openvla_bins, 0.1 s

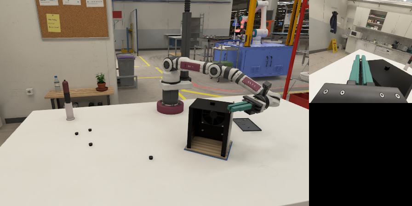R 289 21 779, -87 14 -48, -48 -45 75, 6. Camera 497, -1 -94 -34

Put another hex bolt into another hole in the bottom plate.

128 129 128 128 128 128 0
